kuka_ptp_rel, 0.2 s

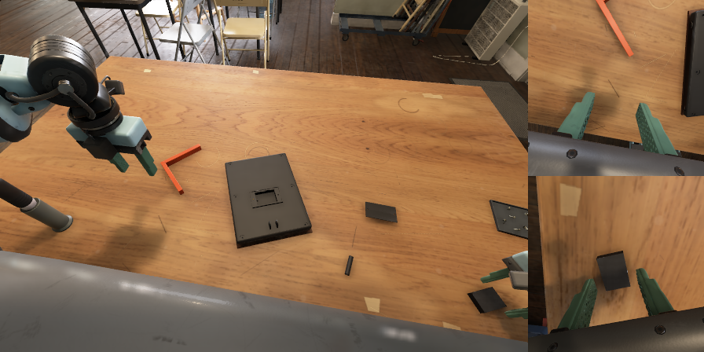R joints 130 93 -129 124 -105 69 -78, 324 -449 49, -1 0 -100, 93 37 -1, 52. L joints 117 67 -92 120 -89 90 -127, 427 320 183, 0 0 -100, 1 -100 0, 54. Torso joints 416. Base. Head 9 54. Camera 181 11 553, 58 9 -81, 16 -99 0

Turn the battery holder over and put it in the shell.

R: PTP_REL {A1 -0.22, A2 -0.22, A3 -0.14, A4 -0.17, A5 -0.11, A6 -0.36, A7 0.10}
